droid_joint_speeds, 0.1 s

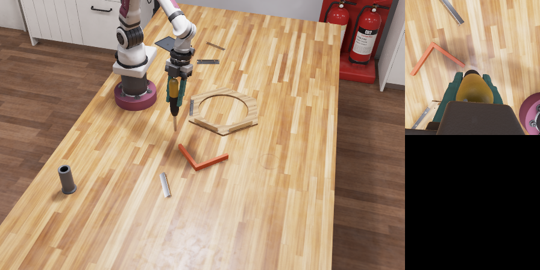R joints 35 8 117 -33 62 63, 239 -233 209, -9 -21 -97, -96 27 3, 31. Camera 603 -1361 1107, -17 73 -66, 97 25 2

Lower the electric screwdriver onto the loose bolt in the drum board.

[-0.75, 0.19, -0.12, -0.17, 0.13, 0.86, 1.00]
